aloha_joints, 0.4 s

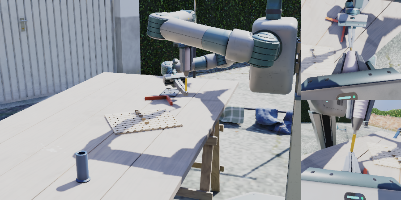R joints 54 45 -66 84 137 -94 84, 479 -169 66, -62 72 -32, 76 65 0, 2. L joints 100 -4 -88 95 -80 90 61, 472 -160 199, 0 0 -100, -62 -78 0, 35. Torso joints 618. Base. Camera -41 1696 618, 34 -89 -29, -94 -35 -2
[1.752, -0.064, -1.533, 1.662, -1.392, 1.579, 1.060, 0.27, 0.947, 0.779, -1.147, 1.463, 2.384, -1.637, 1.461, 0.01, 0.618, 0.000, 0.000, 0.000]

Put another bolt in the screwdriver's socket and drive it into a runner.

[1.752, -0.063, -1.534, 1.664, -1.395, 1.577, 1.062, 0.00, 0.999, 0.809, -1.161, 1.553, 2.285, -1.589, 1.525, 0.00, 0.618, 0.000, 0.000, 0.000]
